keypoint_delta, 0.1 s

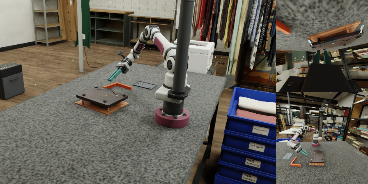R -145 485 1473, -58 52 -63, 61 -25 -76, 12. Camera 587, 2 36 93, 100 -4 0

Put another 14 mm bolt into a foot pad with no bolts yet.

R522481530524541521512532516
